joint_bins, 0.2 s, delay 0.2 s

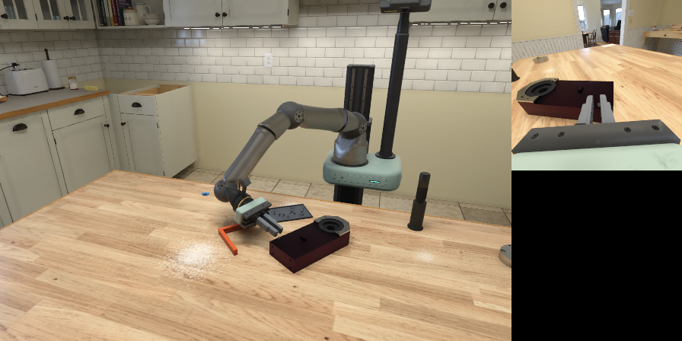R joints 34 69 7 60 67 82 52, 707 -144 69, 38 88 -27, 92 -40 1, 12. Torso joints 431. Base. Camera 1518 95 608, -87 -32 -38, -34 94 -2

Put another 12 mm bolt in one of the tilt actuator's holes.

119 111 115 138 101 131 125 28 128 128 128 128
